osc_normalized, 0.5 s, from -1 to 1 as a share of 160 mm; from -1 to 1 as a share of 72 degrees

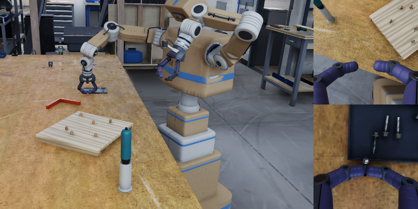R 442 -428 765, -12 -28 -95, -92 39 0, 0, tips 0 -9 130, 0 8 130. L 428 321 1057, 53 0 -85, 0 -100 0, 23, tips 0 20 130, 0 -19 131. Base. Camera 1189 1385 1440, -53 -77 -35, -83 55 5

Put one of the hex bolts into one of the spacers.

[-0.004, 0.001, -0.002, 0.000, 0.000, 0.000, 0.83, 0.000, -0.024, 0.001, 0.000, 0.024, 0.006, 0.000, 0.000, 0.000, 0.000, 0.000, 0.000, 0.64, 0.000, 0.000, 0.000, 0.000, 0.000, 0.000, 0.000, 0.000, 0.000]
